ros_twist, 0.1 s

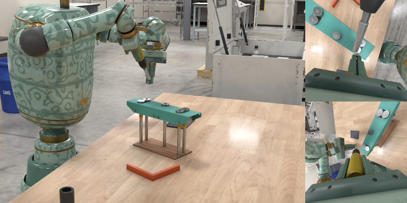R 448 -127 382, 0 71 -71, 26 -68 -68, 34. L 440 16 252, 0 -22 -98, -100 0 0, 3. Base. Camera 1033 -1607 635, -32 91 -26, 94 34 1

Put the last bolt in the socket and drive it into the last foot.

right_twist: {linear: {x: 0.000, y: 0.000, z: 0.000}, angular: {x: 0.00, y: 0.00, z: 0.00}}
right_gripper: {position: 0.024}
left_twist: {linear: {x: 0.000, y: 0.000, z: 0.000}, angular: {x: 0.00, y: 0.00, z: 0.00}}
left_gripper: {position: 0.000}
cmd_vel: {linear: {x: 0.000, y: 0.000}, angular: {z: 0.00}}
